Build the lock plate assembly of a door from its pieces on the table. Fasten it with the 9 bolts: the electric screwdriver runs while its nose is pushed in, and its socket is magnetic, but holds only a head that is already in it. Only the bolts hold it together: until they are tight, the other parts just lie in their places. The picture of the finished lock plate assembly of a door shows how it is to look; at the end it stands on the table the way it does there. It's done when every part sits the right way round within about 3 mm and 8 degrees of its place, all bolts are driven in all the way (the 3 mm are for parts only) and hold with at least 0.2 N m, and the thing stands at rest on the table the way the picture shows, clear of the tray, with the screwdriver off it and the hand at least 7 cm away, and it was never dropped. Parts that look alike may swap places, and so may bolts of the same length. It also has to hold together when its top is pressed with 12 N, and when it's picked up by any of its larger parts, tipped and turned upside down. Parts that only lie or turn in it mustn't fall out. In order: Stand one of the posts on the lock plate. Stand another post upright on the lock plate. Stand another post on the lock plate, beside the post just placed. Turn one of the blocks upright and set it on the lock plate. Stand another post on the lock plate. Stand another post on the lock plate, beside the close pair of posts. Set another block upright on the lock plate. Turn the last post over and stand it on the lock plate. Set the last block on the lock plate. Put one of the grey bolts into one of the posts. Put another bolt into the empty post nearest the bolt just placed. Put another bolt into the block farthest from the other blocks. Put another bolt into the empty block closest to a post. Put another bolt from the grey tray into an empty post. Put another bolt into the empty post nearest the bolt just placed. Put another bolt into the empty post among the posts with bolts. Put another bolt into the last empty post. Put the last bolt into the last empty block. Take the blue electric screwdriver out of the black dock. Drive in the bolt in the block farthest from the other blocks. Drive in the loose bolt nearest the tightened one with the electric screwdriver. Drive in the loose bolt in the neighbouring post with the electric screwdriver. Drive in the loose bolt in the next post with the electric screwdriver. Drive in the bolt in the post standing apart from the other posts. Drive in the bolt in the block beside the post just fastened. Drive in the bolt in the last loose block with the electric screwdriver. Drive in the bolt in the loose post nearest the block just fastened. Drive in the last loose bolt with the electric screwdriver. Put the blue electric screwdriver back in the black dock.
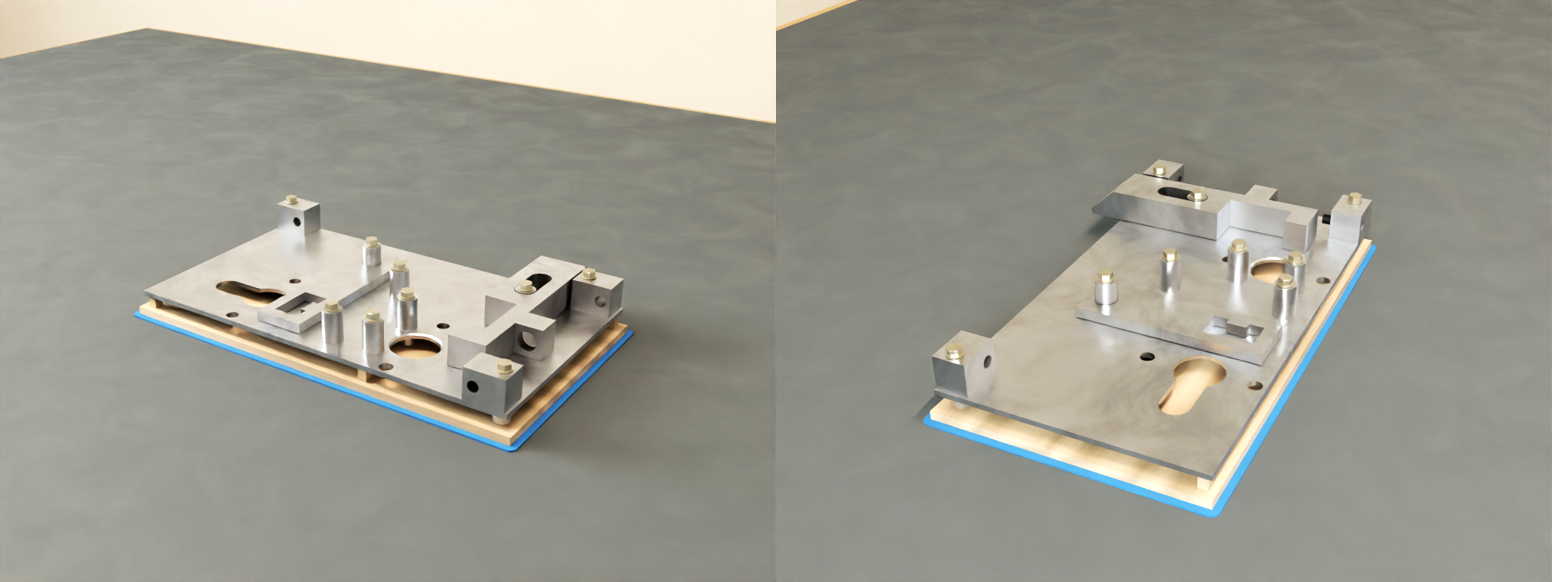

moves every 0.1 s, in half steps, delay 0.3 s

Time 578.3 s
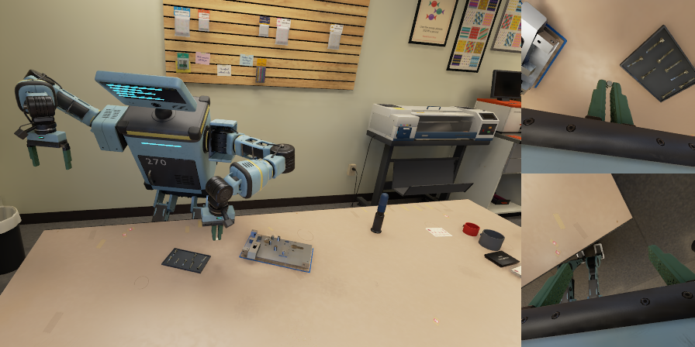C522 R319615509500600500400500507110e275553572 L473664486496599513405501468008e530598533

L585494517464460473500
L585498515467460470500
L585500517468460467500
L586504519471460464500
